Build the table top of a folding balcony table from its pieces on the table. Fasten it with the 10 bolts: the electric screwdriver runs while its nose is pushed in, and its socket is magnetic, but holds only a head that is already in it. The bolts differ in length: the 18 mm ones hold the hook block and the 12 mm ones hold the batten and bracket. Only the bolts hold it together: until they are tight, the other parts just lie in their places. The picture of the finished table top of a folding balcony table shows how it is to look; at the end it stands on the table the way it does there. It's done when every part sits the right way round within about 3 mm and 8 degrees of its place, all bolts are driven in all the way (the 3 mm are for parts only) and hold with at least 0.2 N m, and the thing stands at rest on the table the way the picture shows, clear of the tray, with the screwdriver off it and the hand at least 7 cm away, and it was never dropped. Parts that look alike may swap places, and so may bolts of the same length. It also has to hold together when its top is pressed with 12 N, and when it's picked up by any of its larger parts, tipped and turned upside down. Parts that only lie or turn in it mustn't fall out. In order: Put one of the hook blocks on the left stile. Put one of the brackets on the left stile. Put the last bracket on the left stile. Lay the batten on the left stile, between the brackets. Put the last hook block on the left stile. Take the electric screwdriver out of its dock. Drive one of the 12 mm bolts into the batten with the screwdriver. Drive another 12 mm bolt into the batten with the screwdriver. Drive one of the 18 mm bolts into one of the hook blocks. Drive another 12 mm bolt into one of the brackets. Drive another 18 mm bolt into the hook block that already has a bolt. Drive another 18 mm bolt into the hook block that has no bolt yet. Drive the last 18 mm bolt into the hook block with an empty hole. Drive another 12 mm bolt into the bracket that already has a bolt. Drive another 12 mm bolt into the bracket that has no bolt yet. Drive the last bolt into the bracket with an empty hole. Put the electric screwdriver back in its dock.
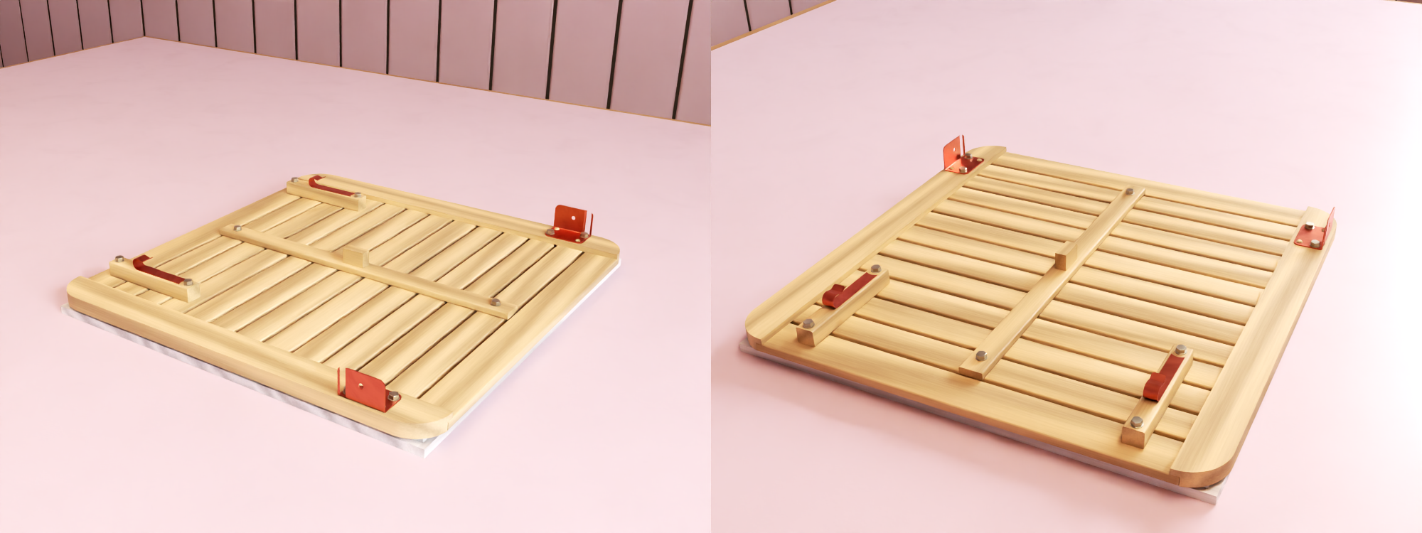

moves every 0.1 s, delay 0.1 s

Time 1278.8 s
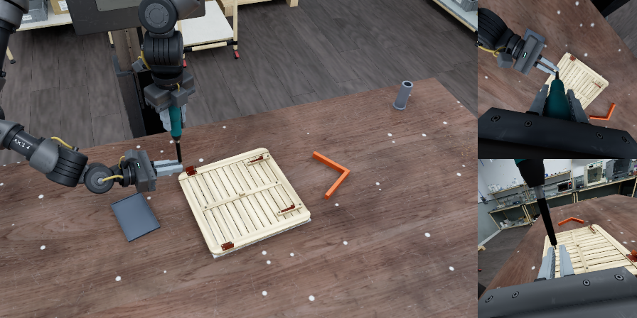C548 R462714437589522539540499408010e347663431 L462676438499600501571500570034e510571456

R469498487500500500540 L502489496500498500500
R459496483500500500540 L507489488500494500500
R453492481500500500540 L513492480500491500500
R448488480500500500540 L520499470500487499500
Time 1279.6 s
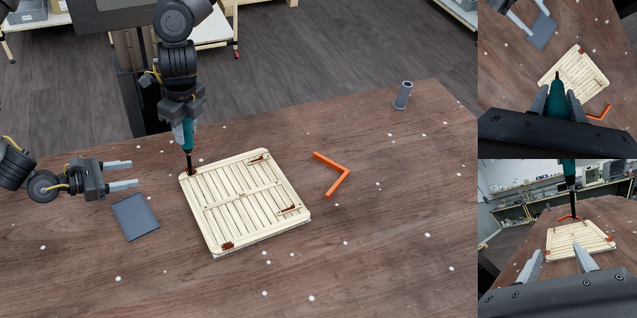C548 R431708426590523538539499408060e325651432 L472675423499600501553500585034e515573456

R449481487 L529522455499481500500
R456484488 L527526457499481499500
R464487489 L524530460499482499500
R474491491 L521535464499484500500
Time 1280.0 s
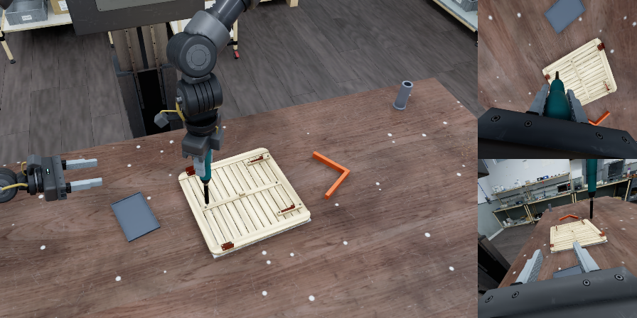C548 R410701420590523538539499408060e312640436 L484685404499600501527499596034e512588451

R482495494 L519538469499486500500
R491498497 L514538479499491500500
R497499500 L509536487499494499500e483542497
L504530494
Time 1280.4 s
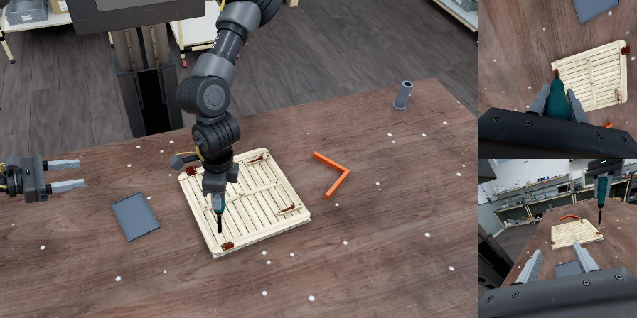C548 R403699418590523538540499408060e310638436 L491698394499600501511500599034e506600449

L501523498
L500515500
L500508501
L500503501
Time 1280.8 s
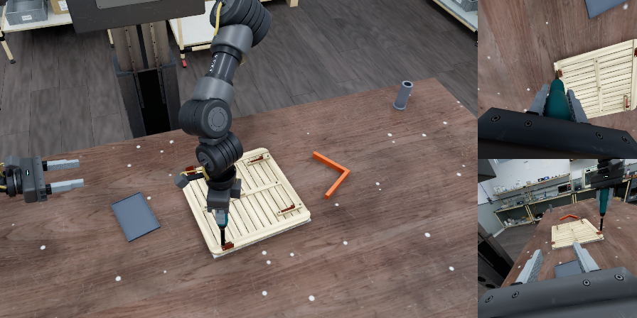C548 R403699418589523539540499408060e311637436 L492708392500600500509500600034e502611449

hold
L500499500
hold
hold
hold
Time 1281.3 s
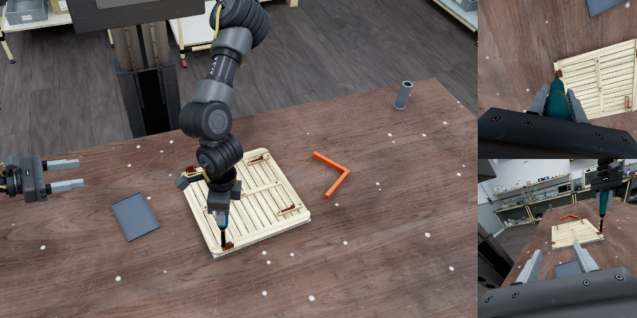C548 R403699418589523539540499408060e311637436 L492709392500600500509500600034e502612449

hold
hold
hold
hold
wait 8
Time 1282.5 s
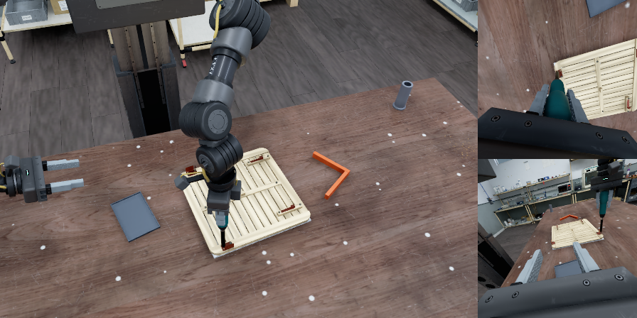C548 R403699418589523539540499408060e311637436 L492709392500600500509500600034e502612449

hold
hold
hold
hold
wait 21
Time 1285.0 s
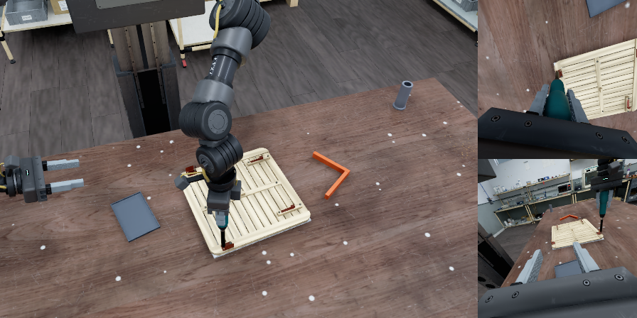C548 R403699418589523539540499408060e311637436 L492709392500600500509500600034e502612449

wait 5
L500500501
L500501501
L500504500
L500506500
L500507500
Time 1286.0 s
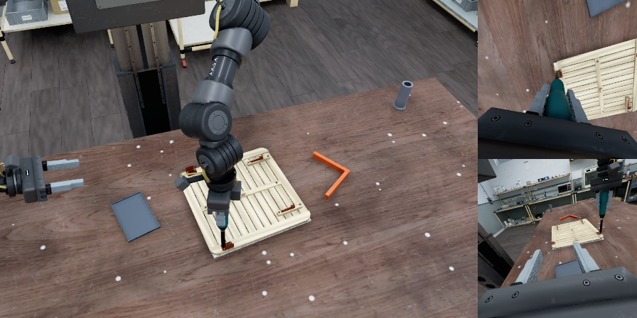C548 R403699418589523539540499408060e311637436 L492710392500600500509500600034e502612449

L500505500
L500503500
L500502500
L500502500
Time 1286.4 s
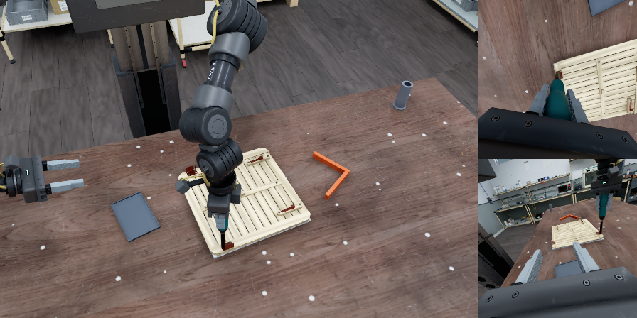C548 R403699418589523539540499408060e311637436 L492712392500600500509500600034e500615449

hold
hold
hold
hold
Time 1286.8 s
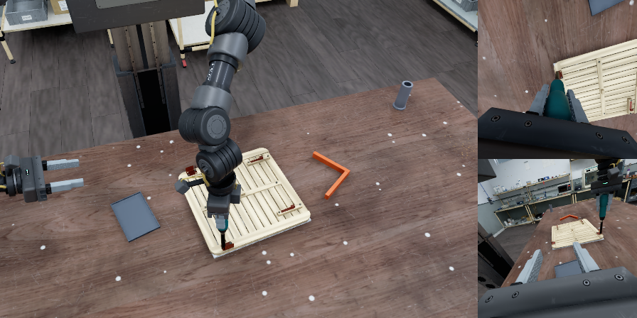C548 R403699418589523539540499408060e311637436 L492712392500600500509500600034e500615449

hold
L500501500
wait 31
L500502500
L500504500
L500505500
L500505500
L500505500
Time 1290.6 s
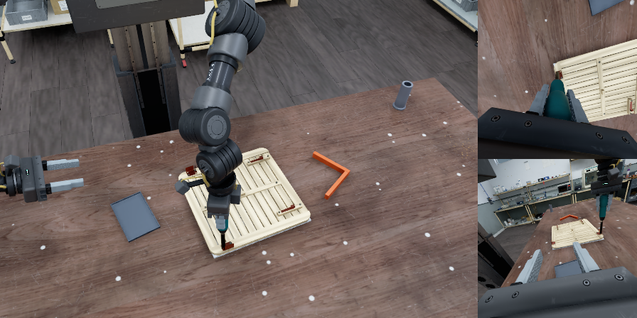C548 R403699418589523539540499408060e311637436 L492713392500600500509500600034e499616449

L500505500
L500505500
hold
hold
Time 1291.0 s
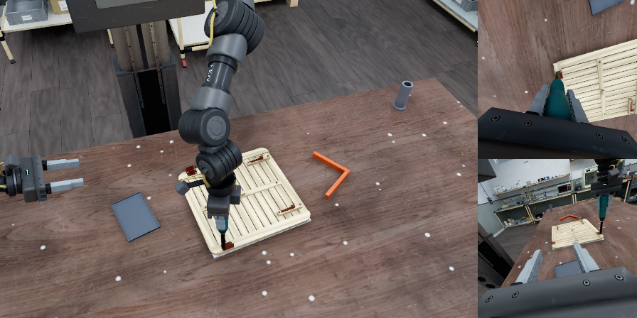C548 R403699418589523539540499408060e311637436 L492713392500600500509500600034e499616449

hold
hold
hold
hold
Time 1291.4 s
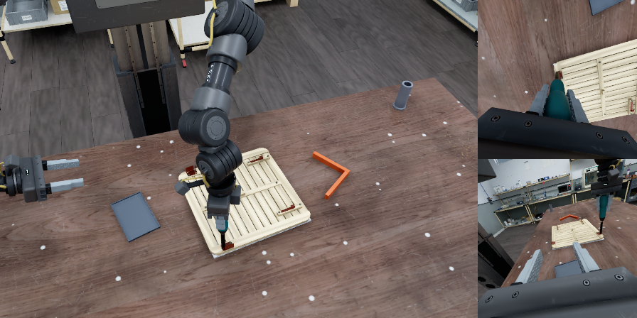C548 R403699418589523539540499408060e311637436 L492713392500600500509500600034e499616449

hold
L500505500
hold
hold
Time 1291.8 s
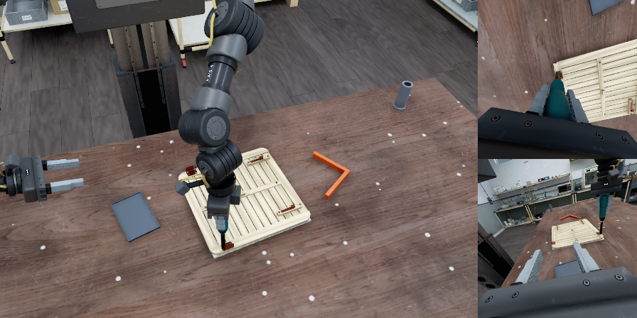C548 R403699418589523539540499408060e311637436 L492713392500600500509500600034e499616449

hold
hold
hold
hold
